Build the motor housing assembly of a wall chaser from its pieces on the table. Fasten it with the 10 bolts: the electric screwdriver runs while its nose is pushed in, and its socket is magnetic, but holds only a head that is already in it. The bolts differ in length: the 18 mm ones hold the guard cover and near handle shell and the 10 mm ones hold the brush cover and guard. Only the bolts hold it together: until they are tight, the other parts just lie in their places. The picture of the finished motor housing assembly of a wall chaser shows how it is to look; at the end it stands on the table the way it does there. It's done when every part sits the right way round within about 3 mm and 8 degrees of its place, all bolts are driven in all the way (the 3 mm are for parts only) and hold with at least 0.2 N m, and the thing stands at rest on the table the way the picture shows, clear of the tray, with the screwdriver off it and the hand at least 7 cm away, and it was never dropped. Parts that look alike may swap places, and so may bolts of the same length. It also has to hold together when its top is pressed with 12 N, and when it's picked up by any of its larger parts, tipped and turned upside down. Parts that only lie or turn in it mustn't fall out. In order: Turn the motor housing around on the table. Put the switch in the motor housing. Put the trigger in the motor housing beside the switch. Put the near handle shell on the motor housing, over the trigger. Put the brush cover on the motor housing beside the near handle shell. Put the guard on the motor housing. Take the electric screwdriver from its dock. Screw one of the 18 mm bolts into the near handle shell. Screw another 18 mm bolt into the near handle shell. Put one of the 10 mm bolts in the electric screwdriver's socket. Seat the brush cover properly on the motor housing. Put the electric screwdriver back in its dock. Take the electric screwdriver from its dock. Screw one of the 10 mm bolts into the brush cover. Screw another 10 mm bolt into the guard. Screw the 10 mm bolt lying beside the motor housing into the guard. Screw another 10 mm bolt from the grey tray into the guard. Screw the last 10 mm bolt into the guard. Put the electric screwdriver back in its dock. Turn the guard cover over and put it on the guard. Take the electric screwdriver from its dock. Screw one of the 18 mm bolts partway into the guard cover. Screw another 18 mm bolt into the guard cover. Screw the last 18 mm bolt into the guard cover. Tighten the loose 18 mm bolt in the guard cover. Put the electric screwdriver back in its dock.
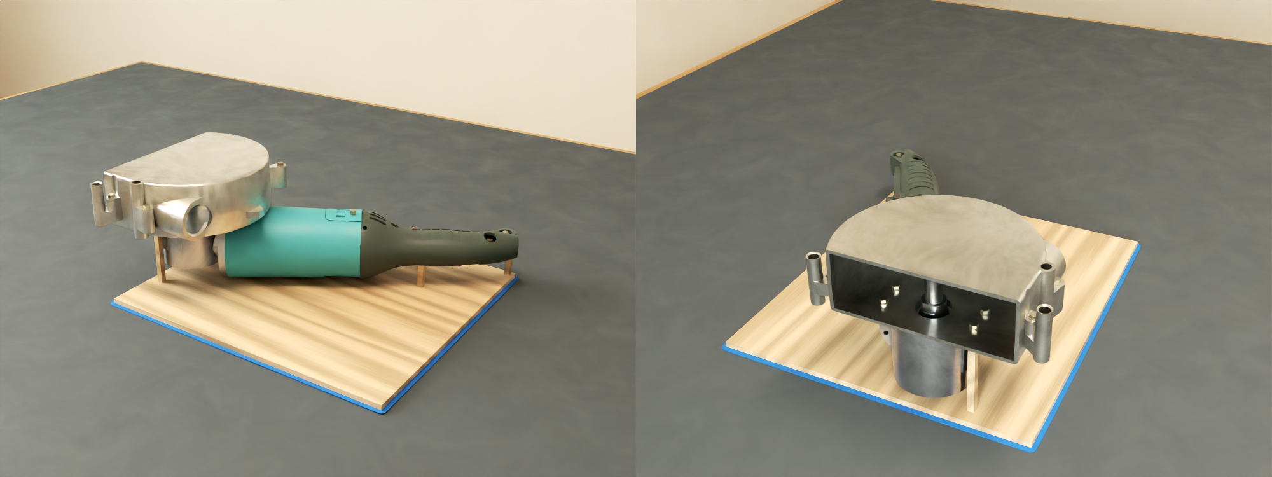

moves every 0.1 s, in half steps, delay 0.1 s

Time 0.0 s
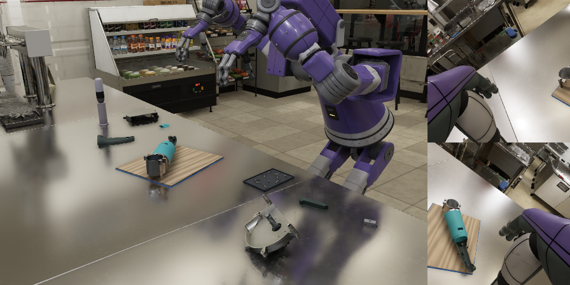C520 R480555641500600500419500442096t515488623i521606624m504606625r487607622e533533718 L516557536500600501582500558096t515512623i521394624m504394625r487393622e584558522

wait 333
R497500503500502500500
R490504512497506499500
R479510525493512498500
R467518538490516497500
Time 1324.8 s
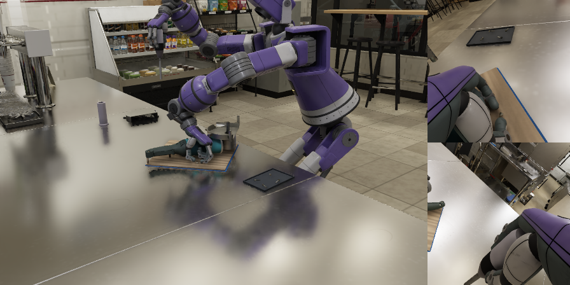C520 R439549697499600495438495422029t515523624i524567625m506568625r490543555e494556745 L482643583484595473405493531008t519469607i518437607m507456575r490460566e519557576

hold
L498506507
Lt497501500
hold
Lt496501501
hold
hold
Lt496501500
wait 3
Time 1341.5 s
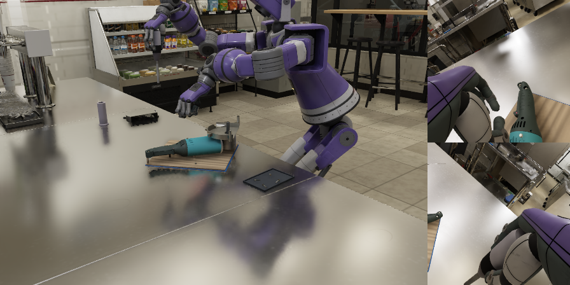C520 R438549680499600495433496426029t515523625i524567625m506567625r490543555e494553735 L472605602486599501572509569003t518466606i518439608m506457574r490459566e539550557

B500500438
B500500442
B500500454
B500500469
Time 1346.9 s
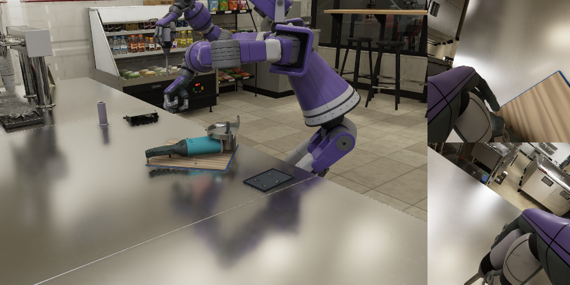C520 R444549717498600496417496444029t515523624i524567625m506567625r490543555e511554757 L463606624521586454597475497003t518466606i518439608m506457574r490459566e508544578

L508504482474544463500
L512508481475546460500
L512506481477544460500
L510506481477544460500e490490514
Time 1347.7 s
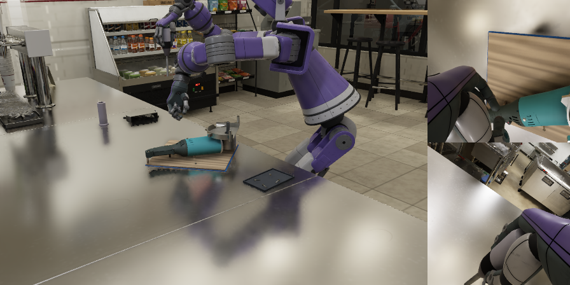C520 R444549717498600496418496444029t515523624i524567625m506567625r490543555e511553757 L468608614518554418553424462003t518466606i518439608m506457574r490459566e505542582

L517504477490546457500
L517504477493546458500
L518504474494546455500
L516502473496546455500e504494494
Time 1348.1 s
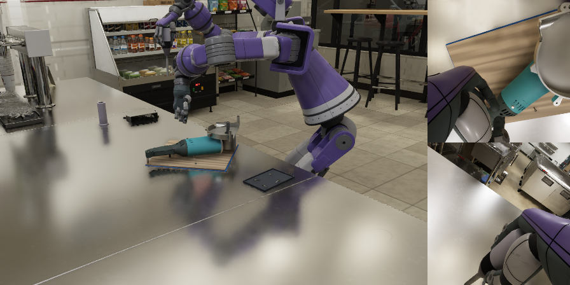C520 R444549717498600495418495444029t515523624i524567625m506567625r490543555e511553757 L471608609504545411511411456003t518466606i518439608m506457574r490459566e505543582

L516502473501546455500
L516502473503546456500
L517500470505546456500
L517498470507544455500
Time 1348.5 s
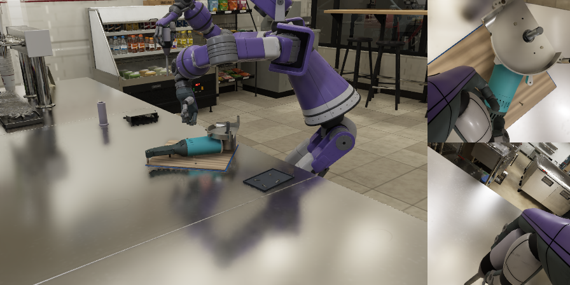C520 R444549717498600495418495444029t515523624i524567625m506567625r490543555e511553757 L474609603487547413465416459003t518466606i518439608m506457574r490459566e506542580

L515498471509544456500
L515498471511544455500
L513500472516544456500
Rt504530490 L512500470518544457500e519496482
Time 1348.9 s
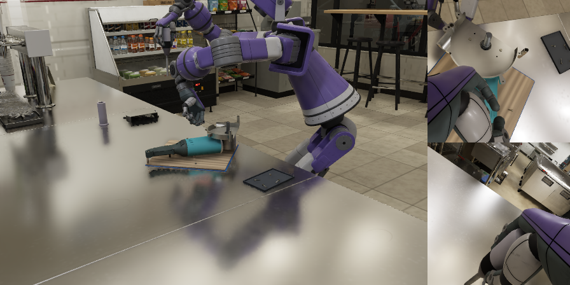C520 R444549717498600495418495444029t515523624i524567625m506567625r490543555e511553757 L477609597477561424428437471003t518466606i518439608m506457574r490459566e510543576

Re500500500 L512498468521544458500
L510498469523542459500e519498482
L512502468525542459500
L508500469529542462500
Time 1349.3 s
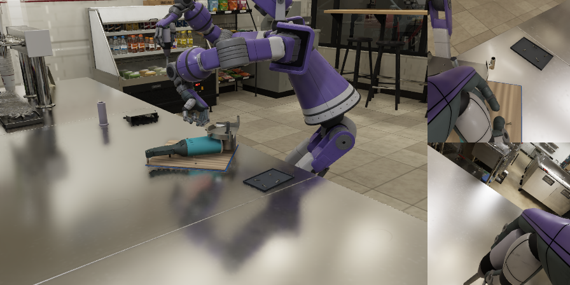C520 R444548716497600495418495444029t516523625i524567625m506567625r490543555e512552757 L479609591478582447405470493003t518466606i518439608m506457574r490459566e515543570

Rt502530490 L513524465529540462500
L509542467527538464500
L507568478520528473500
L506592493510514486500
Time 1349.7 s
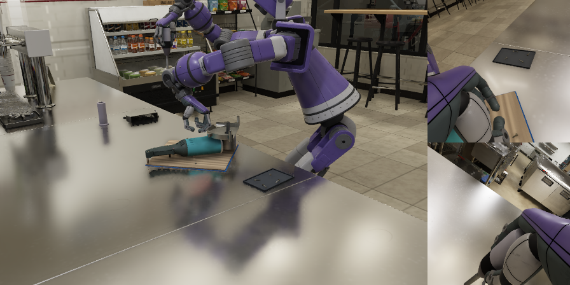C520 R444549716498600495418495444029t515523625i524567625m506567625r490543555e512553757 L482617585488594468401492513003t518466606i518439608m506457574r490459566e518545568

L503592503503506497500e477528519
L501574504
L501542504
L505522509r500500501
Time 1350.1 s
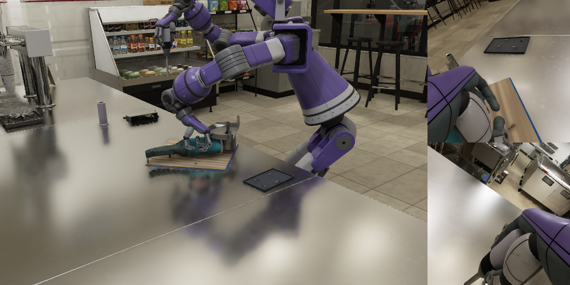C520 R444549716498600496418496444029t515523625i524567625m506567625r490543555e511553757 L482634584491596473402496518003t518466606i518439608m506457574r490460566e514552572

hold
hold
hold
hold
hold
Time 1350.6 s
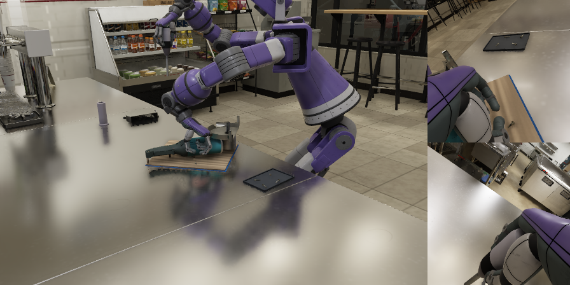C520 R444549716498600496418496444029t515523625i524567625m506567625r490543555e511553757 L482635584492596475402496518003t518466606i518439608m506457574r490460566e514552572

hold
hold
hold
hold
hold
hold
hold
Lr500500499
hold
hold
hold
hold
Lr500500501
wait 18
L503506508489500506500t500501500i500499499
L497522499488514507500
Rt502530490 L493538492486524509500
L495538493486518509500
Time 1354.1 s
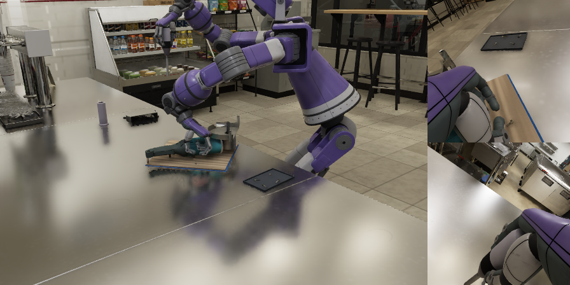C520 R444549716498600496418496444029t515523625i524567625m506567625r490543555e511553757 L482637584490596474403496523004t518467606i518439607m506457574r490460566e514552572

L497526497
L498516501495502504500
L497510503496502501500
Lt498501501
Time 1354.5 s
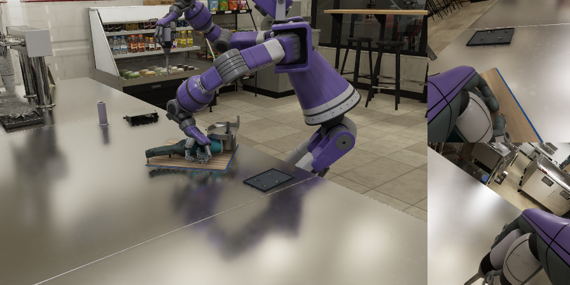C520 R445549716498600496418495444029t515523624i524567625m506567625r490543555e511553757 L481643582483594471405493531004t519467606i518438607m506457574r490460566e513555573

L498504505t497501501
hold
Lt497501500
Lt497501500i500500501
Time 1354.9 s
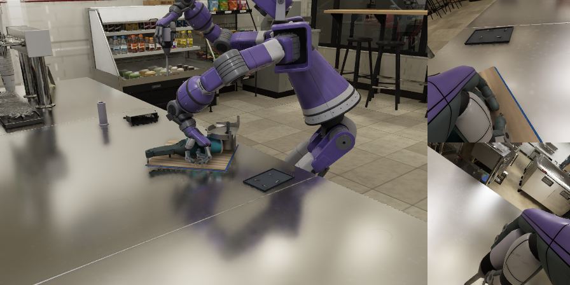C520 R444549716498600496418495444029t515523624i524567625m506567625r490543555e511553757 L481643582483594470405493531004t518467607i518439607m506457574r490460566e513555573

hold
Lt496501499
hold
hold
Li499500501
Lt496501500
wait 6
L497502510
L497502514i500500501
L495502515
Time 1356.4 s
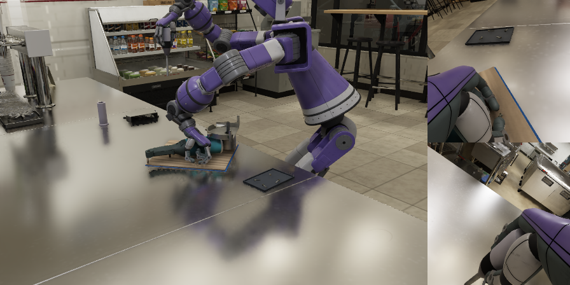C520 R444549716498600496418495444029t515523624i524567625m506567625r490543555e511553757 L481643582484594470405493530005t517467606i518439608m506457574r490460566e513555573

hold
Li499500501
hold
L497500514
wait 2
Lt496502499
hold
Lt496502499e502526499
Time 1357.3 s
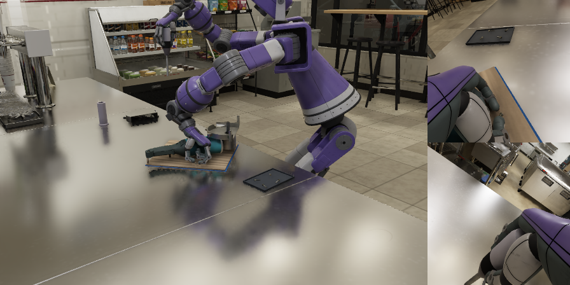C520 R444549716498600496418496444029t515523624i524567625m506567625r490543555e511553757 L481643582484594470405493530004t518466605i518439608m506457574r490460566e513555573

hold
Lt498501501i501504500
Lt499499502i501505500
Rt503530490 Lt499499502
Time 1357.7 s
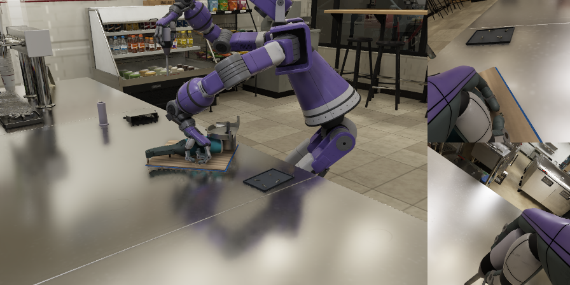C520 R444548716497600496418495444029t515523624i524567625m506567625r490543555e511553757 L481643582484594471405493530001t519465606i519442608m506457574r490460566e514558572

Lt498498501i500505500
Lt497498500i500505500
Lt497498500
Lt497498499i500503499
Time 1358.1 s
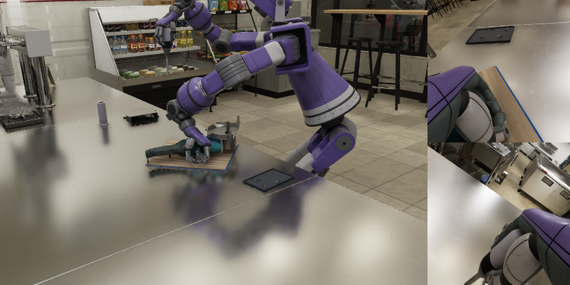C520 R444549716498600496418495444029t515523624i524567625m506567625r490543555e511553757 L481643582483594471405492530000t520462607i519447608m506457574r490460566e514558572

L497500510t497497500i500502499
Lt497500499
Lt498496497i502506496m500500498r500500498
Lt498491494i502511493m500500497r500500497
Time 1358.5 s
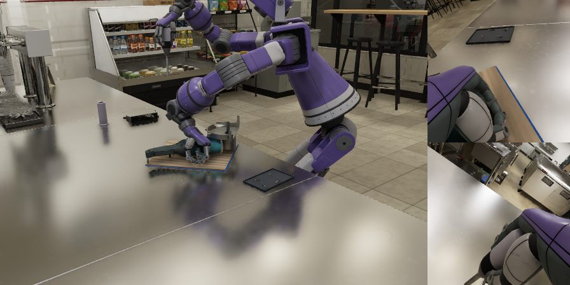C520 R444549716498600496418495444029t515523624i524567625m506567625r490543555e511553757 L481643582483594471405492530000t521460606i519448608m506457574r490460566e514558572

Lt498489493i502512492m500500497r500500497
Lt498489493m500500497r500500497
Lt499489493m500500497r500500497
Lt499488493m500500497r500500497
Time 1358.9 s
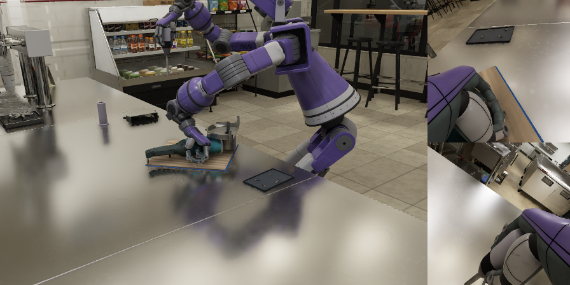C520 R444549716498600496418495444029t515523624i524567625m506567625r490543555e511553757 L481643582483594471405492530000t521460606i520450607m507457570r490460562e514558572

Lm500500497r500500497
Lm500500497r500499497
L499500509i502511493m500500497r500499497e518550498
Lm500500497
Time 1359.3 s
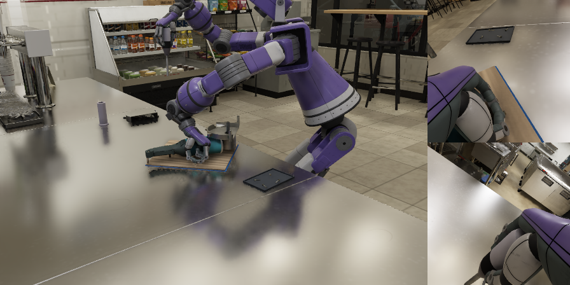C520 R444549716498600496418496444029t515523624i524567625m506567625r490543555e511553757 L481643582483594471405492531000t521459606i520450607m507457566r490459558e514558572

Lr500499498
Lm500499498
Lr500498499
Lm500499499
hold
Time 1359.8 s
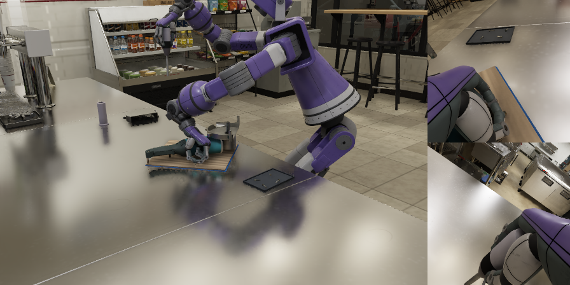C520 R444549716498600496418496444029t515523624i524567625m506567625r490543555e511553757 L481643582483594470405493531000t521459606i519450607m507455563r490457556e517564571

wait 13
Rm500486494
hold
Rt504531489
hold
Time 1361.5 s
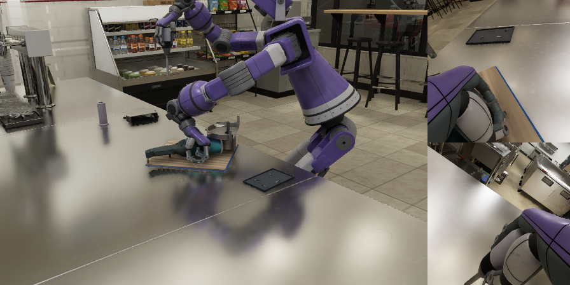C520 R444549716498600496418495444029t515523624i524567625m506567625r490543555e511553757 L481643582483594470405493531000t521459606i519450607m507455563r490457556e517564571

hold
Rt503530490
hold
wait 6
Rt502530490
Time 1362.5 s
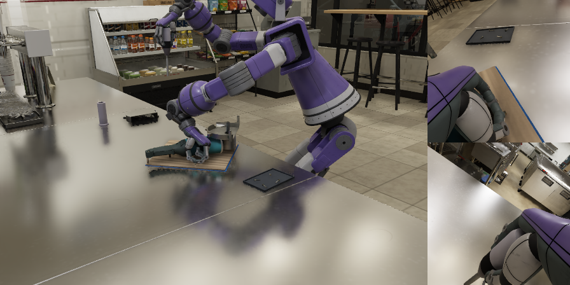C520 R444549716498600496418495444029t516523624i524567626m506567625r490543555e511553757 L481643582483594471405493531000t521459606i519450607m507455563r490457556e517564571

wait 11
Rm500487495
hold
R499500503497502499500 L497492510
R497504503497504497500 L499480509
R496506506497506497500 L496456508
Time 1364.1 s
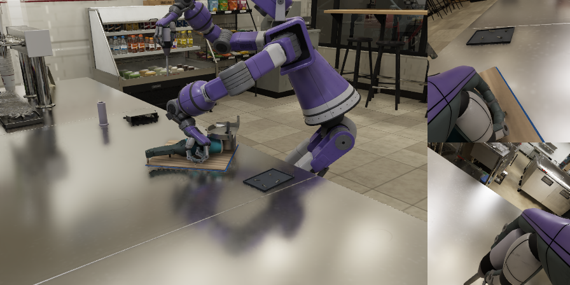C520 R444549716498600495417495444029t515523624i524567626m506567625r490543555e511553757 L481642583483594470405493531000t521459606i519450607m507455563r490457556e517564571

R496508506494506496500 L497432503
R498508505492506496500 L501410502
R499510504492508495500t502530490 L501396504e509460484
R496512506491510493500 L498394513498492505500e501450491
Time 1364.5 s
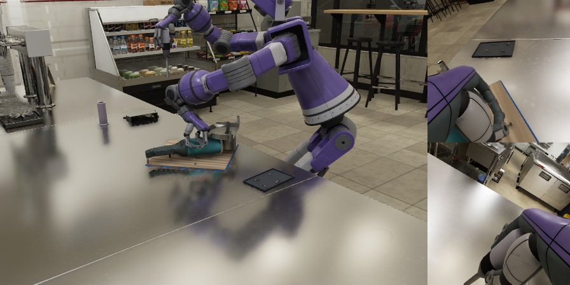C520 R443551717501599490414496449029t515523624i524567626m506567625r490543555e511554758 L480627584483594470406493532000t521459606i519450607m507455563r490457556e519559568

R494514507491512493500 L493402528497480510500e492448503
R492516507489514493500 L484428549498462518500
R490520508488514491500 L478468568497448527500e467480527
R490522508488512490500i498485495 L475490577496440529500
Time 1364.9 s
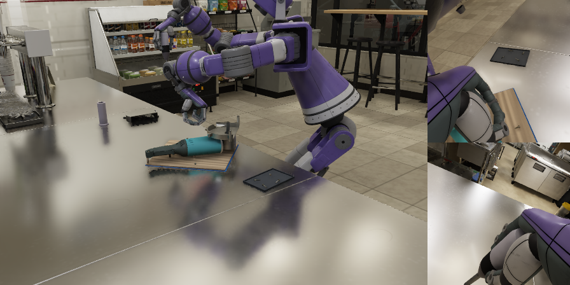C520 R442555719505598482410497457029t515523624i524567625m506568625r490543555e512557758 L478609592480591465402483512000t521459606i519450607m507455563r490457556e518550568

R493516505488512491500m500486494 L473492578498438529500
R494516507488514491500 L474498575501438525500
R495520508488514491500 L474502575501436521500
R493520509486514492500 L473502576502434518500e468500535
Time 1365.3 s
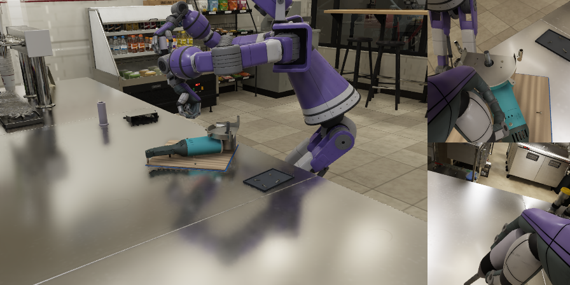C520 R440560720511595471405501468029t514523624i524567625m507568625r490543555e513561758 L472608610483586452415463463000t521459606i519450607m507455563r490457556e508550578

R492522507486514492500 L473502576504434516500
R492520507488514491500t504530490 L472500574505434513500
R492516507488514491500 L471500572507432508500
R492520507488514491500 L469500571508432504500
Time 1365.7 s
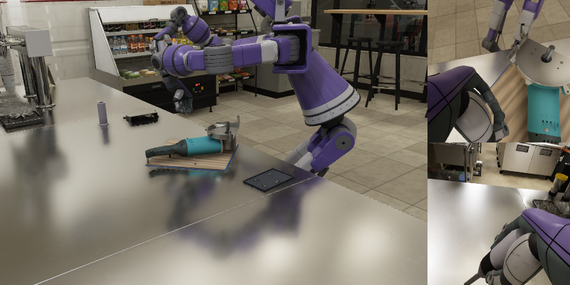C520 R439565721513591461403504478029t515523624i524567625m507568625r490543555e514565758 L466608626501587450447458426000t521459606i519450607m507455563r490457556e502550585

R492518507488514491500 L468500569509432501500e479502531
R494518507488514491500 L468502569510432498500
R494518507486512492500 L471504566511434494500
R494518507488512491500 L471504562512436491500
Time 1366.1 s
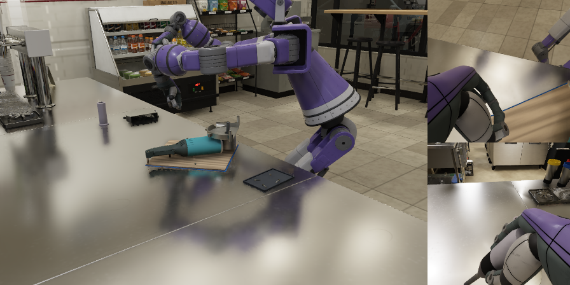C520 R437569722514586451401509487029t515523624i524567625m507568625r490543555e514568759 L460608642527589463489464407000t521459606i519450607m507455563r490457556e498552592

R493520505488514491500 L471502560512436487500
R491520505488514491500 L468500559513436484500e491510522
R490520508488514491500t505530490 L470502558515434482500
R492518507488514491500 L472502557515438477500
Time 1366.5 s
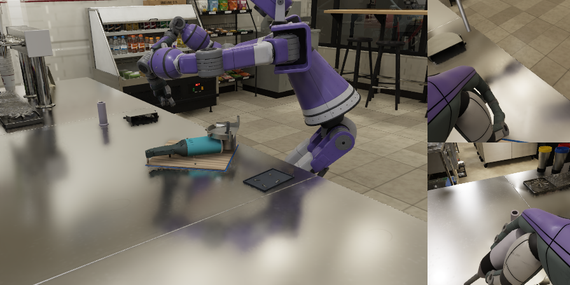C520 R435573723515580442401515496029t515523624i524567625m507568625r490543555e515571758 L454608656550586490531472409000t521459606i519450607m507455563r490457556e496555597

R494522507488514491500i497484495 L474502556516440475500
R492516507488512491500 L476498556516440473500e497514510
R495516508488512491500 L479500554517440470500
R495516504489510493500 L479500554518442468500
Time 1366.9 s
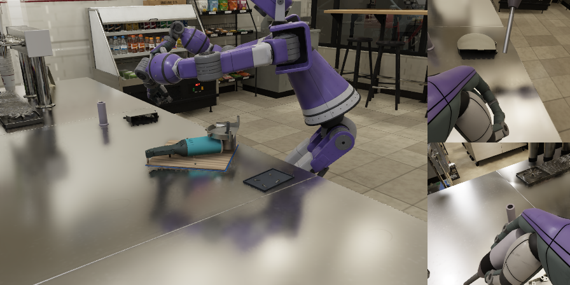C520 R433578724514573433403522504029t516523624i524567625m507568625r490543555e516573758 L449608670564573526562471428000t521459606i519450607m507455563r490457556e495559600

R498518501492508496500 L479504554517444466500
R500516494495506498500 L482506556519446463500
R501514491 L484508555520446461500
R501508491 L488512549520450463500e506522498
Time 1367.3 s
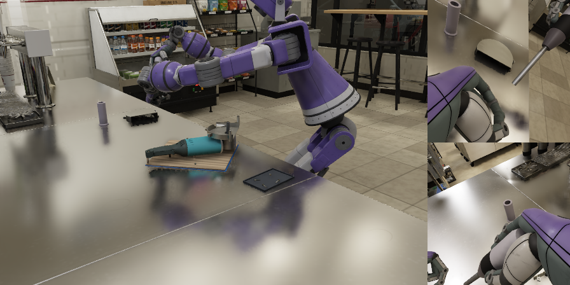C520 R433581723512570430403524507029t516523624i524567625m507568625r490543555e517576758 L445607682564552556577461449000t521459606i519450607m507455563r490457556e495563602

R501506491 L490518548520450463500
R502504493 L493532534514464474500
R501502497499500498500 L499546515506484487500
L501538504501496497500
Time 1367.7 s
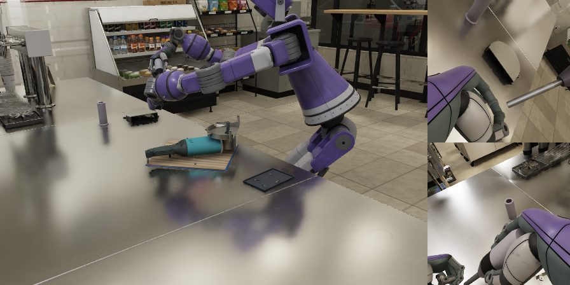C520 R433583722513570430403525507029t516523624i524567625m507568625r490543555e517578757 L443613691553530579579448467000t520459606i519450607m507455563r490457556e496571603

R500498500500500500500
hold
R502498499
Rt503530490 L500500500
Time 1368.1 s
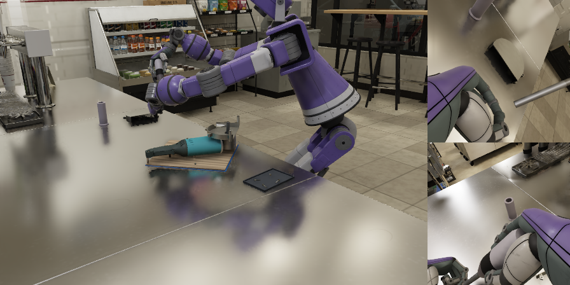C520 R433583722513570430403525507029t516523624i524567625m507568625r490543555e517578757 L443616691553530580579448467000t520459606i519450607m507455563r490457556e497572603

hold
R500498500
hold
Rm499486494
Ri498485495
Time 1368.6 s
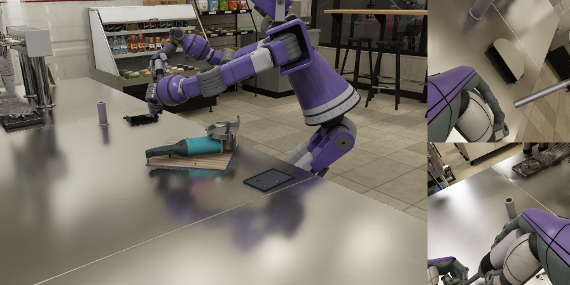C520 R433583722513570430403525507029t515523624i524567625m507568625r490543555e518578757 L442616692553530580579448467000t520459606i519450607m507455563r490457556e497572603

Rt504530490
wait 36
Ri497484495
hold
hold
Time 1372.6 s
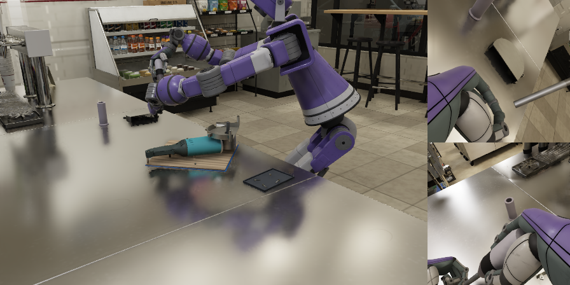C520 R433583722513570430403525507029t515523624i524567625m506568625r490543555e517578757 L442616692553530580579448467000t520459606i519450607m507455563r490457556e497572603

hold
hold
hold
hold
hold
hold
hold
hold
hold
hold
hold
hold
hold
Ri498485495
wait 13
Rt503530489
hold
hold
